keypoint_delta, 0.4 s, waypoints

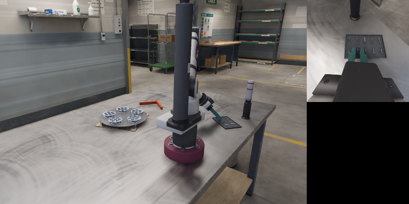R 367 484 1125, 70 71 10, 13 0 -99, 13. Camera 510, 0 33 94, 100 1 0

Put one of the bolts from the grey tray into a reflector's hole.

R500509501
